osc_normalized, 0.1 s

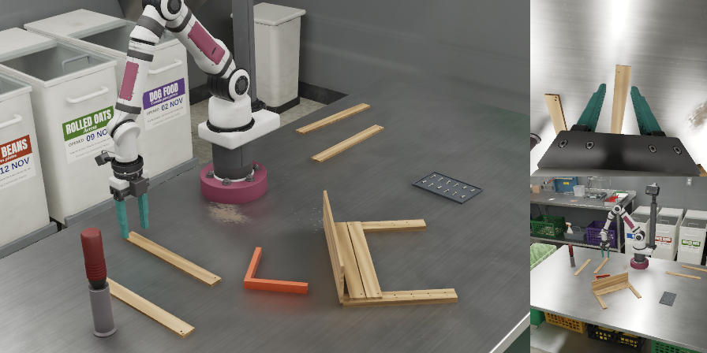R 14 -334 41, -1 0 -100, 0 100 0, 46. Camera 1293 -1259 952, -61 65 -45, 74 67 -3

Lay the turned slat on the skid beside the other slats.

[0.131, 0.003, 0.027, 0.000, 0.000, 0.000, -0.14]
